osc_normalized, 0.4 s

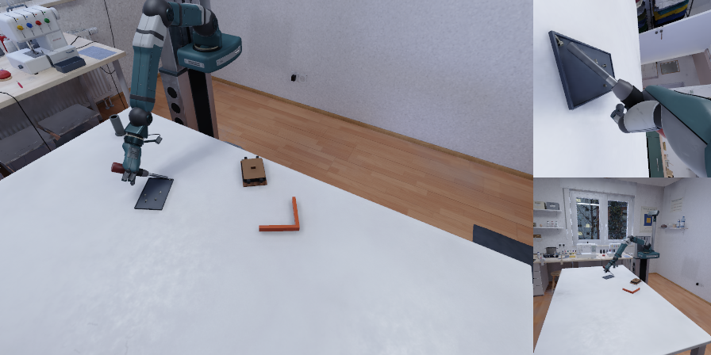R 181 -706 39, -34 -42 -84, 70 -71 7, 0, tips 35 65 103, 20 39 66, 6 39 65. Base. Camera 942 -1101 780, -31 63 -71, 89 46 2

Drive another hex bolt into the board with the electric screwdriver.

[0.083, -0.019, 0.154, -0.204, 0.109, 0.138, 1.00, 0.000, 0.000, 0.000, 0.000, 0.000, 0.000, 0.000, 0.000, 0.000, 0.000, 0.000, 0.000]
